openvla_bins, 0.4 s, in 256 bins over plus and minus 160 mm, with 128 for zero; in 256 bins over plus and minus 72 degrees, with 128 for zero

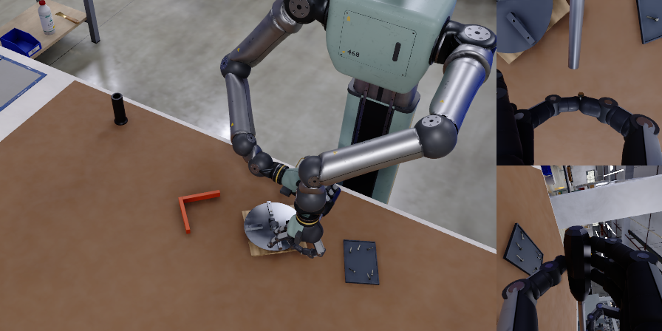R 233 91 1745, 84 41 -37, -4 -62 -78, 23, tips 0 -22 145, 23 19 146, 0 19 146, -23 18 147. L 146 234 1635, -3 68 73, 86 38 -33, 0, tips 0 9 128, 23 -91 139, 0 -5 130, -23 -85 141. Base. Camera 1477, 2 -68 -73

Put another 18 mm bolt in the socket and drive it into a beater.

132 137 131 120 124 131 15 128 128 128 128 128 128 128 128 128 128 128 128 128 128 128 128 128 128 0 128 128 128 128 128 128 128 128 128 128 128 128 128 128 128
